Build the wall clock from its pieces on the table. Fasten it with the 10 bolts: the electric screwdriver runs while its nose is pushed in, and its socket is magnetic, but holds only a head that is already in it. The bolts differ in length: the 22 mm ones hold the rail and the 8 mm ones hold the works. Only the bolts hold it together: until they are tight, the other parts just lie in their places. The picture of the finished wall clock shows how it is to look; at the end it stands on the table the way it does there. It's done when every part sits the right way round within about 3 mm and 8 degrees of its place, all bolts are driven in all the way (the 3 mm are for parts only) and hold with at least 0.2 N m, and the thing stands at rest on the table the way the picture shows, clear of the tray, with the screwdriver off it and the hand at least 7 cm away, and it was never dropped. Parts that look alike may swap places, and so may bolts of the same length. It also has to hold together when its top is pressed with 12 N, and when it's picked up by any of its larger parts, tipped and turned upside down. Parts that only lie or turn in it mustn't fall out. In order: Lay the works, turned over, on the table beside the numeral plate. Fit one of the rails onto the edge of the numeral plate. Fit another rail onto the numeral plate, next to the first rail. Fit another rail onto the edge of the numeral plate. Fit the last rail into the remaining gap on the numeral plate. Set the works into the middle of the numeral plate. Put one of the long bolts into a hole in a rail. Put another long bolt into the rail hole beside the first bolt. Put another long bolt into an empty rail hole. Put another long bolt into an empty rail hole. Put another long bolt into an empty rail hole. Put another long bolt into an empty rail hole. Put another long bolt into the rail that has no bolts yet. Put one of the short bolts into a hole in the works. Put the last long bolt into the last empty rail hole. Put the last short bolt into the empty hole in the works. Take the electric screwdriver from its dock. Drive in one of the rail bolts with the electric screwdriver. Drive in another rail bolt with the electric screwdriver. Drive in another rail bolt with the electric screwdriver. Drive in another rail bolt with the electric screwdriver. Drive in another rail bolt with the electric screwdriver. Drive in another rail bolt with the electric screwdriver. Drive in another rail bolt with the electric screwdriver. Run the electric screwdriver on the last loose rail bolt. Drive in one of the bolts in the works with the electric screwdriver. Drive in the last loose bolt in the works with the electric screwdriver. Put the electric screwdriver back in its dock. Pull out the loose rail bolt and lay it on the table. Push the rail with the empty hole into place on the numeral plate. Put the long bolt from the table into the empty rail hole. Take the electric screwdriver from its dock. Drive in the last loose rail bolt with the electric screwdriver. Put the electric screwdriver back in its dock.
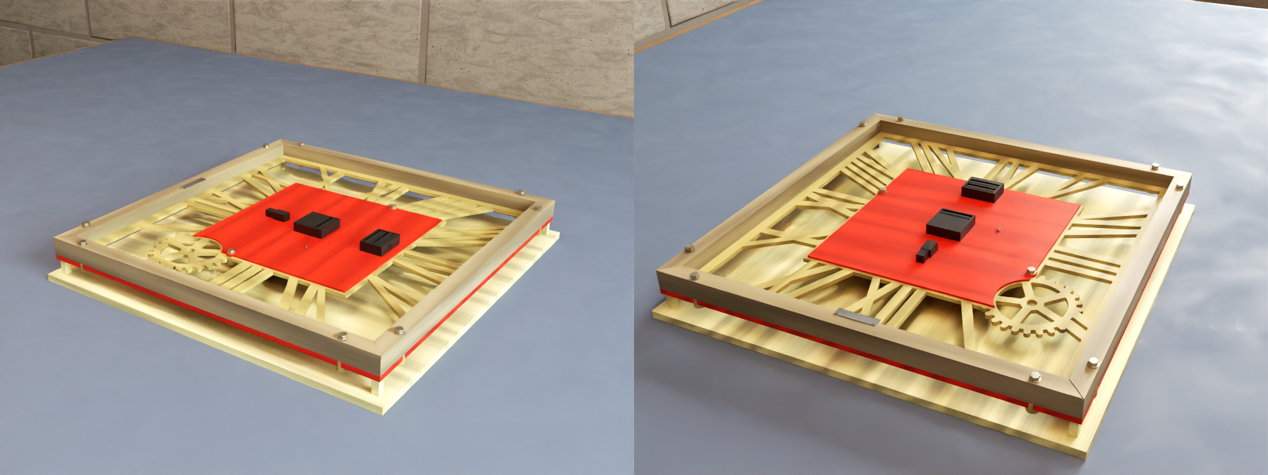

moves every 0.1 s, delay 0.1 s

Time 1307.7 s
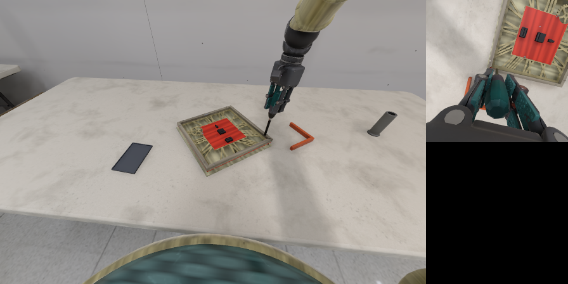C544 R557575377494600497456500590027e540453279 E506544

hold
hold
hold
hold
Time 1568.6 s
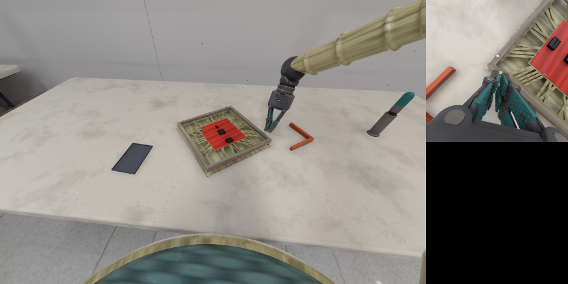C544 R562604382479594472420500561006e613486304 E506544

hold
R500501500
hold
R499501500
hold
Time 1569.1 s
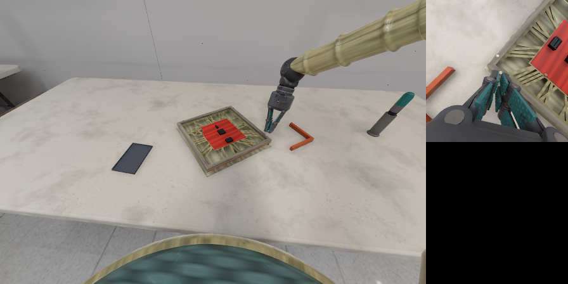C544 R562605382479594472420500561006e613486305 E506544

hold
R499501500
hold
R500500500
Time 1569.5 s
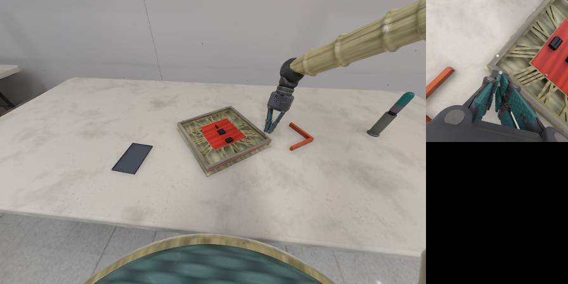C544 R562605382479594472420500561006e613486305 E506544

R499499500
hold
hold
hold
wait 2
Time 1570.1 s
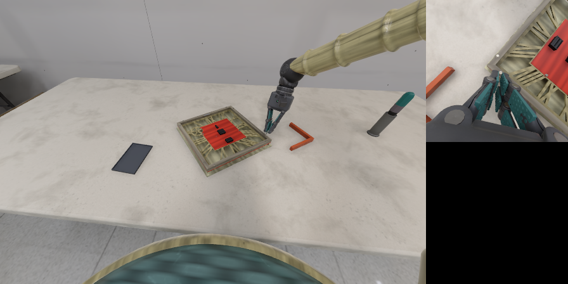C544 R562605382479594472420501560006e613486305 E506544

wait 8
R499500500
R500501500
R500502500
R500502500
R500503500
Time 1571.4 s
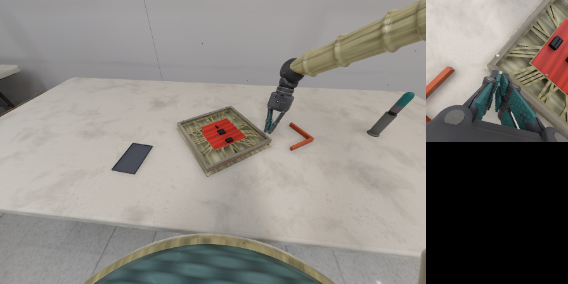C544 R562606382479594472420500561006e613487305 E506544

R499503500
R499503500
R500502500
R500499500
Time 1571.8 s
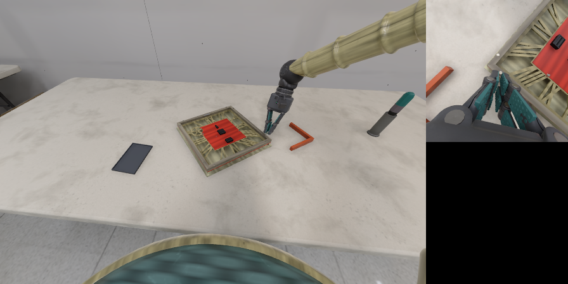C544 R562607382479594472420500561006e613487306 E506544

hold
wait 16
R499500500
R499501500
R500502500
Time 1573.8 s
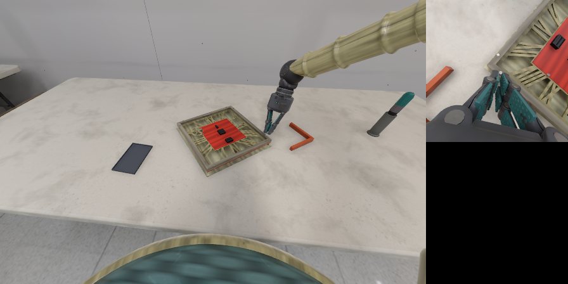C544 R562607382479594472420500561006e613487306 E506544

R500502500
R500502500
R500502499
hold
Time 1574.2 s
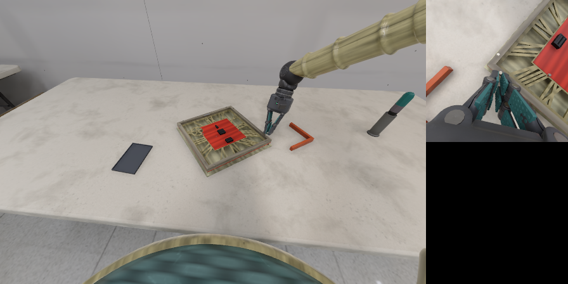C544 R562608382479594472420500561006e613487306 E506544

hold
hold
hold
hold
hold
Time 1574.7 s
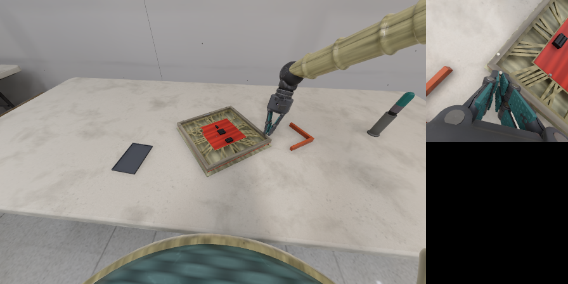C544 R562608382479594472421500561006e613487306 E506544

hold
hold
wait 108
R500500500500500500514
R500499500500500500506
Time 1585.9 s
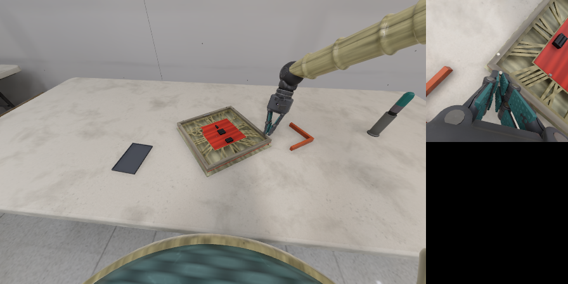C544 R562608382479594472421500561006e613487306 E506544

hold
R500492500
R500484501500500500537
R503472501
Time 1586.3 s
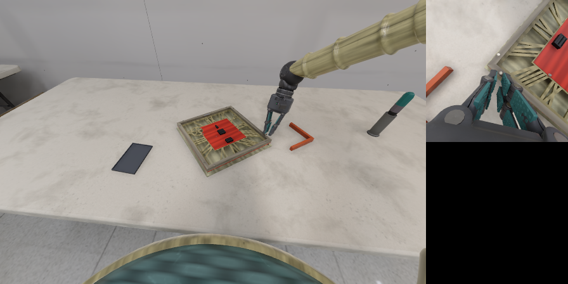C544 R562606382479594472421500561012e613486304 E506544

R508464502501499500500
R522467502502498499500e511491480
R537477501503497499500
R547485501503497499500
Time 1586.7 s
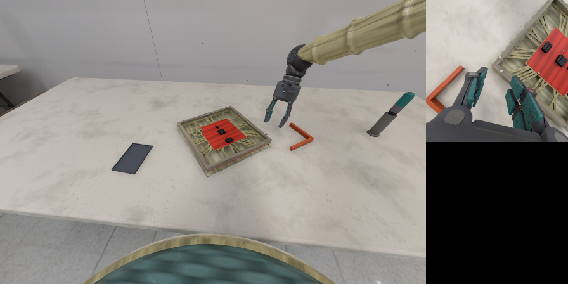C544 R569593383480595474419499559050e617482296 E506544

R550486503504496498500e523502481
R549485504504496498500
R550484503504496498500
R550483502503496498500
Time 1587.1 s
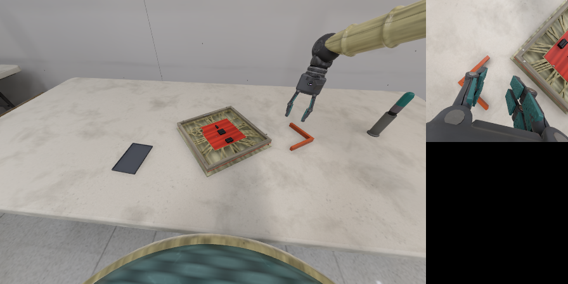C544 R590586383483596479416497555050e626483287 E506544

R548482503503496498500e518504483
R549481503504496498500
R550480503504496498500
R549479503504496497500e513504486
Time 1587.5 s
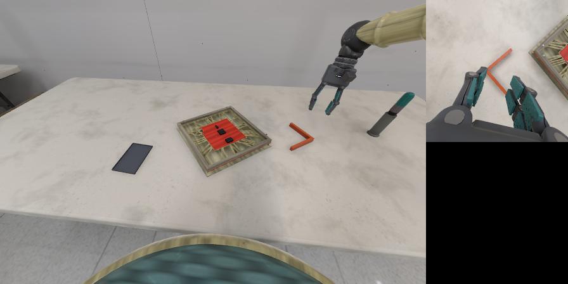C544 R612579384486598483413496550050e634485279 E506544

R548481504503496497500
R549482505503496497500
R550482506504496497500e512507493
R550482505504496497500
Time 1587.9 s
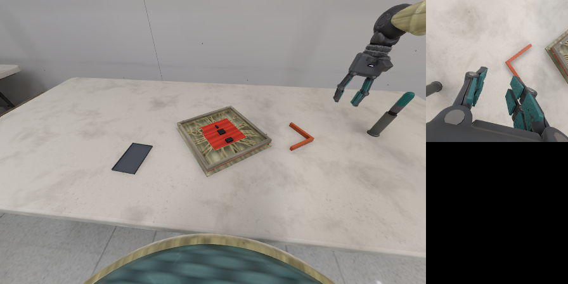C544 R633570386490599487410496544050e639487275 E506544

R552484504504496498500
R551485503503496498500e511509496
R550484503503496497500
R549483503503496497500
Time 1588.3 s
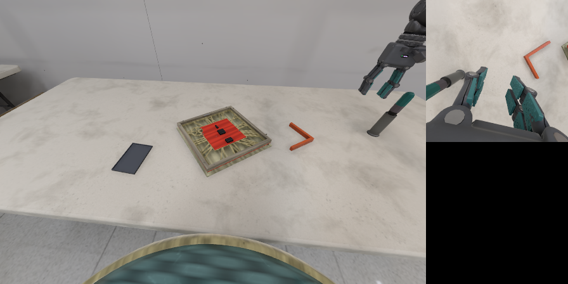C544 R656563387492599492408496539050e644491273 E506544

R548482503504495497500e508509500
R548482502504496497500
R550482502503496497500
R545490503503496497500e506512506
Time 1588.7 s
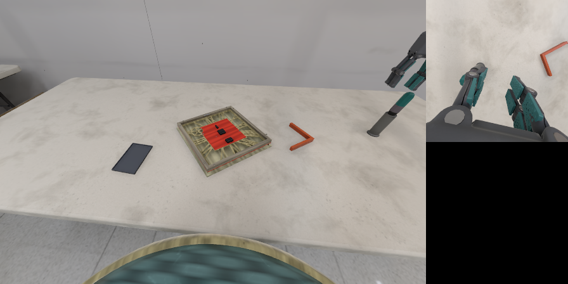C544 R677556387496600497405497533050e647495274 E506544

R538502503503497497500
R526513502502498497500
R510517502
R498512501
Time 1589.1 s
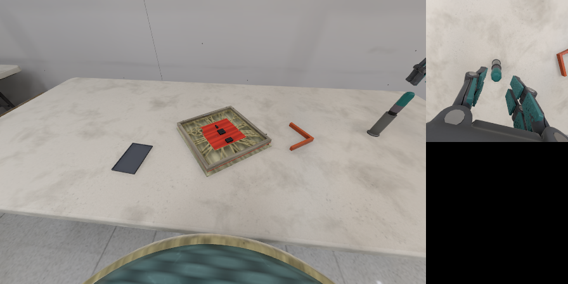C544 R692558388499600500404499529050e649500275 E506544

R496504500
hold
hold
hold
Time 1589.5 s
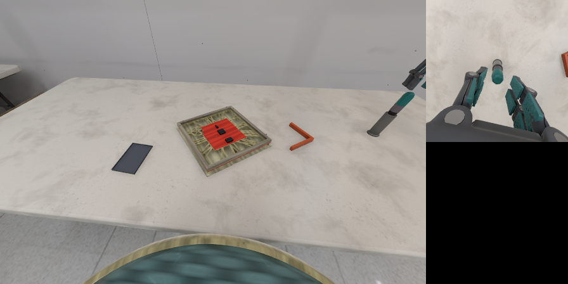C544 R692560388500600500404500528050e650500275 E506544

hold
hold
hold
hold
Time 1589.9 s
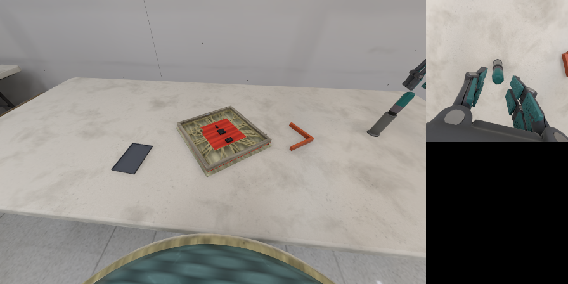C544 R691560388500600500404500528050e650500275 E506544

hold
R499499500
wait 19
R499502500500500500494
R498509500
R498516500500501500500
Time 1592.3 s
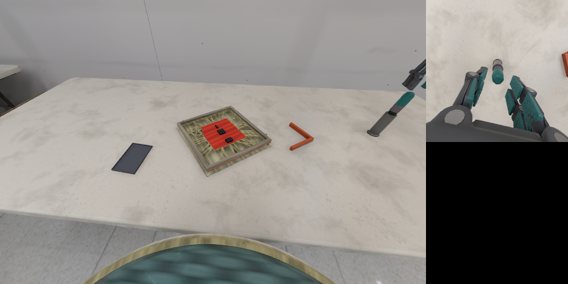C544 R691561388500600500404500529044e650500275 E506544

R499522500e507508499
R500525500
R500525500
R498523501
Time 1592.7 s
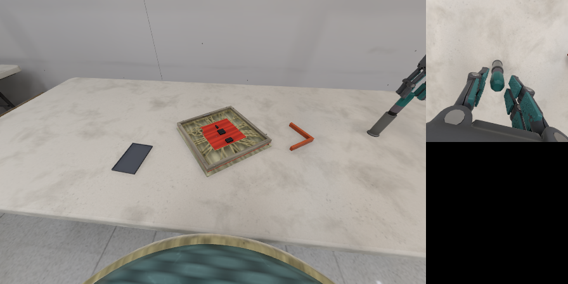C544 R691571388500600500404500529044e653503275 E506544

R497521500
R498519500
R499516500
R500510500
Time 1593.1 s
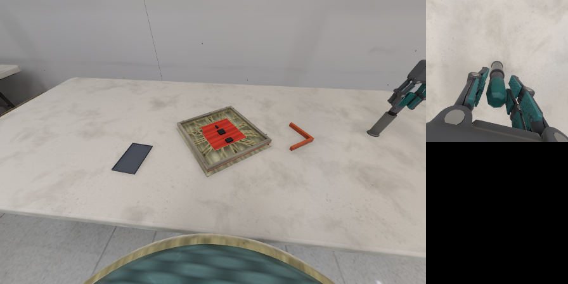C544 R691580389500600500404500529044e654505275 E506544

R499504500
hold
hold
R499499500500500500460
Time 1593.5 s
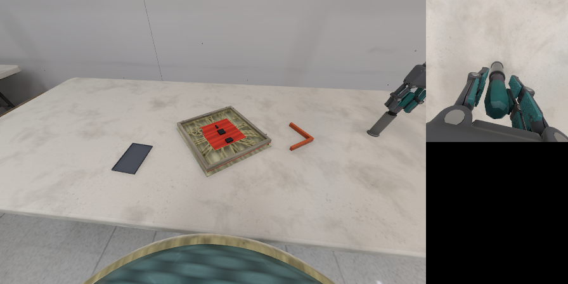C544 R691583389500600500404500529044e654506276 E506544

R500499500500500500460
R500499500500500500463
R499499500
hold
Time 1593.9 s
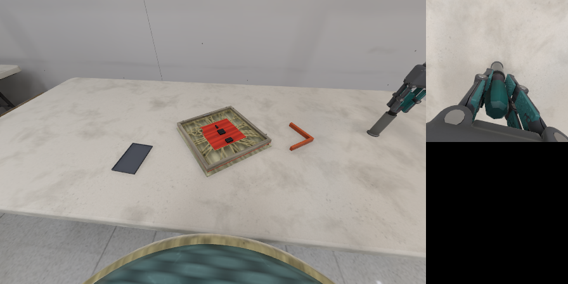C544 R691582389500600500404500529027e654506276 E506544

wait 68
R499497500
R499487500e500499498
R499475501
R499462499
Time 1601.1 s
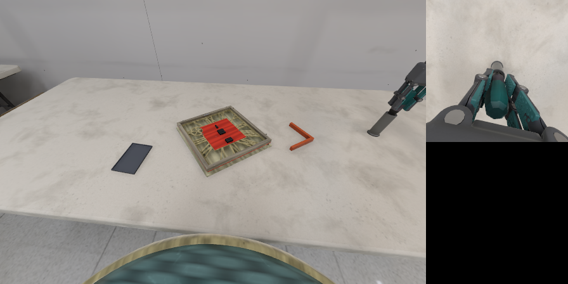C544 R691578389500600500404500529027e653505275 E506544

R499456498
R498454499
R498455500e492490502
R499459502
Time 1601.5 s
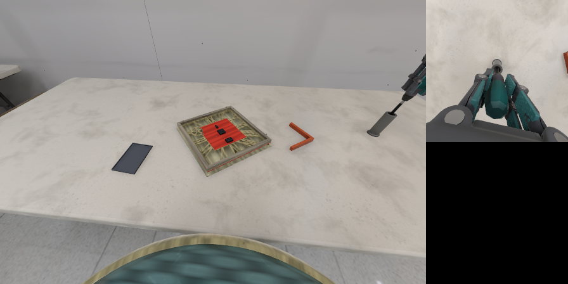C544 R691559389500600500404500529027e650500275 E506544

R499465502
R498476501
R496486499
R489492498
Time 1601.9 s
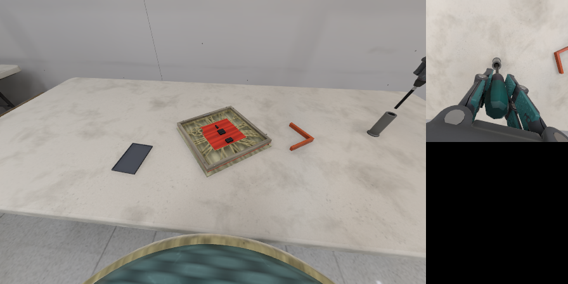C544 R690548389500600500404500529027e647497277 E506544

R478495497
R463498496
R452501495e498487483
R446503494
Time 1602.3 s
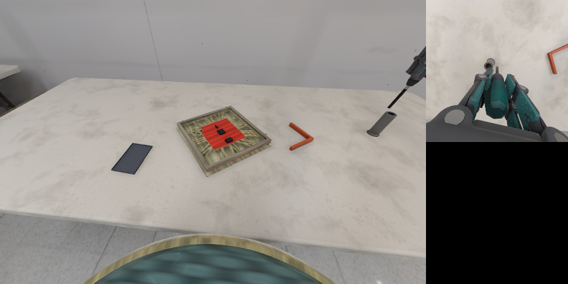C544 R676549388500600500404500529027e645492271 E506544

R446505492
R446506493e494488487
R445505494
R445504495
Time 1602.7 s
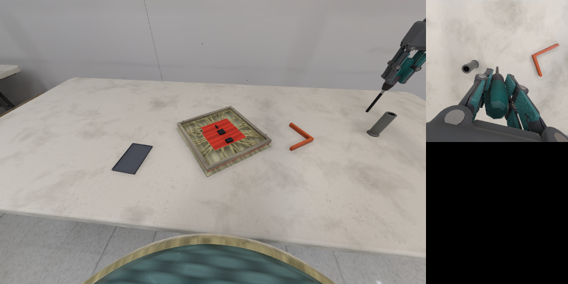C544 R653552385500600500404500529027e642486266 E506544

R445505496e489488496
R445506497
R445508498
R446507498e486489504
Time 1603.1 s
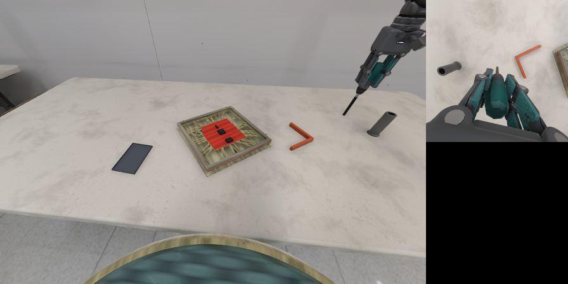C544 R630555384500600500404500529027e636479265 E506544

R447505497
R448505496
R446506494e483489504
R444506495
